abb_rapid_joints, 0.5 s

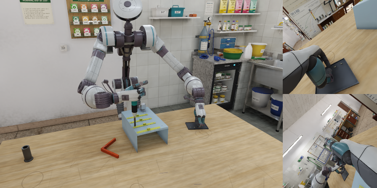R joints 54 26 -21 72 122 -76 13, 747 -109 364, -54 84 2, 84 54 2, 0, tips 84 118 98, 32 50 82, 7 49 83. L joints 37 41 -30 89 42 -50 9, 745 316 15, 6 -5 -100, -97 25 -7, 0, tips 24 -46 133, 27 -72 135, 9 -54 93. Torso joints 530. Base. Camera 1755 -470 752, -88 30 -37, 33 94 -1
T_ROB_R: MoveAbsJ [54.4,26.4,-21.2,71.9,122.4,-75.8,12.8], vmax, fine, tool0;
T_ROB_R: g_MoveTo 0.0;
T_ROB_R: Set_thumb [83.8,117.6,98.3];
T_ROB_R: Set_index [31.9,49.7,82.3];
T_ROB_R: Set_middle [6.9,49.3,83.3];
T_ROB_L: MoveAbsJ [37.4,41.2,-29.9,89.0,41.8,-49.6,9.1], vmax, fine, tool0;
T_ROB_L: g_MoveTo 0.0;
T_ROB_L: Set_thumb [23.7,-45.6,133.4];
T_ROB_L: Set_index [26.9,-71.7,135.4];
T_ROB_L: Set_middle [8.7,-54.1,93.1];
Set_torso [529.9];
Set_base [0.0,0.0,0.0];

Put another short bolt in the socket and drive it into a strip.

T_ROB_R: MoveAbsJ [54.5,26.5,-21.3,72.1,122.0,-75.7,12.7], vmax, fine, tool0;
T_ROB_R: Set_thumb [83.4,117.9,98.2];
T_ROB_R: Set_index [31.9,51.9,75.9];
T_ROB_R: Set_middle [7.6,52.0,76.2];
T_ROB_L: MoveAbsJ [37.3,41.2,-29.9,89.1,41.8,-49.6,9.1], vmax, fine, tool0;
T_ROB_L: Set_thumb [23.6,-45.7,133.4];
T_ROB_L: Set_index [26.8,-72.0,135.3];
T_ROB_L: Set_middle [8.7,-54.2,92.7];
Set_base [0.1,0.0,0.0];
